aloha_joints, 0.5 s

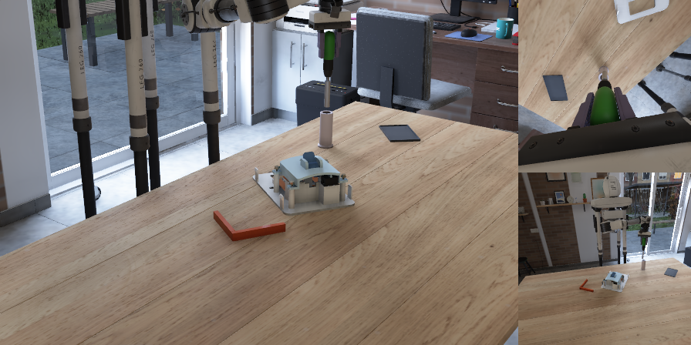R joints 28 101 -77 129 107 -93 138, 517 224 293, 0 0 -100, -58 -82 0, 35. Torso joints 689. Base. Camera 1661 -1575 779, -57 73 -37, 79 61 0
[0.488, 1.770, -1.337, 2.256, 1.872, -1.618, 2.413, 0.31, 0.689, 0.000, 0.000, 0.000]

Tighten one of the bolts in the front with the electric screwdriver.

[0.793, 1.751, -1.332, 2.254, 1.856, -1.639, 2.518, 0.22, 0.690, 0.000, 0.000, 0.000]
